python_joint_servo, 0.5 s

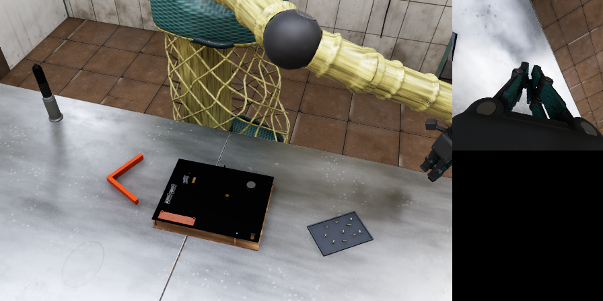R joints 102 42 56 83 -68 -71 -118, 820 -306 877, -14 8 -99, 51 86 0, 9. Torso joints 678. Base. Camera 759 -1252 1762, -37 58 -73, 84 53 0
arm.servo_j([1.782, 0.740, 0.986, 1.449, -1.191, -1.231, -2.054])
arm.gripper.move(0.009)
torso.move(0.678)
base.move(0.000, 0.000, 0.000)

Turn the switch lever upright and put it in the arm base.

arm.servo_j([1.800, 0.791, 0.967, 1.478, -1.201, -1.225, -2.045])
arm.gripper.move(0.000)
torso.move(0.677)
base.move(0.000, 0.000, -0.055)
